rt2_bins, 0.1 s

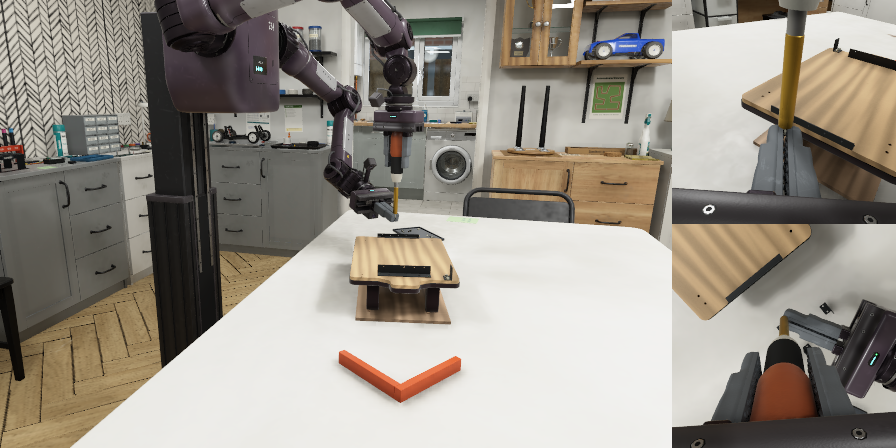R 454 39 254, 0 -1 -100, -93 36 0, 35. L 447 47 119, 68 -69 -23, -71 -70 0, 1. Base. Camera 633 -1108 395, -27 93 -25, 96 28 1

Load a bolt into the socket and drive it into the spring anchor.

0 128 128 128 128 128 140 254 128 128 128 128 128 128 254 128 128 128
